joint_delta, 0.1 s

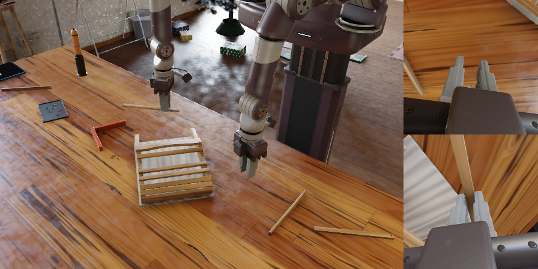R joints 18 79 -11 112 3 0 37, 399 -300 113, 1 0 -100, -85 -52 0, 13. L joints -11 78 4 87 1 10 -5, 459 110 86, 1 0 -100, -27 -96 0, 22. Torso joints 886. Base. Camera 1187 579 825, -61 -54 -58, -67 74 0

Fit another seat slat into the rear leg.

R429480491484466546556487 L566480530548504443492505 B500500500
